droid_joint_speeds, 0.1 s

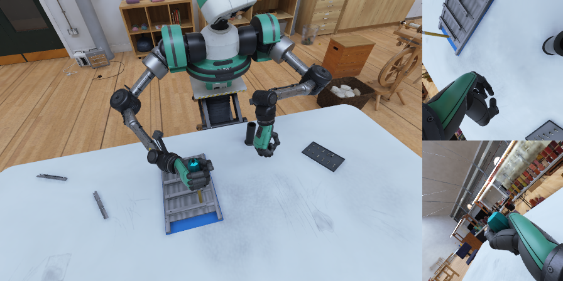R joints 45 55 -48 91 13 23 133, 616 -153 228, 17 98 7, 97 -18 19, 0, tips 36 64 103, 20 36 71, 6 34 71, -9 29 68, -20 28 67. L joints 75 30 -70 104 51 -97 -22, 506 96 114, 24 65 -73, -25 76 59, 0, tips 17 -37 106, 19 -57 108, 6 -44 74, -9 -40 66, -21 -39 60. Torso joints 211. Base. Camera 956 -221 694, -70 12 -71, 21 98 -5

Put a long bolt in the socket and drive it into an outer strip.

[-0.05, -0.03, 0.01, -0.05, 0.00, 0.05, -0.05, 1.00, 0.000, 0.000, 0.000, 0.000, 0.000, 0.000, 0.000, 0.000, 0.000, 0.000, 0.000, 0.000, 0.000, 0.000, 0.000, 0.00, 0.00, 0.00, 0.00, 0.00, 0.00, 0.00, 1.00, 0.000, 0.000, 0.000, 0.000, 0.000, 0.000, 0.000, 0.000, 0.000, 0.000, 0.000, 0.000, 0.000, 0.000, 0.000, 0.000, 0.000, 0.000, 0.00]
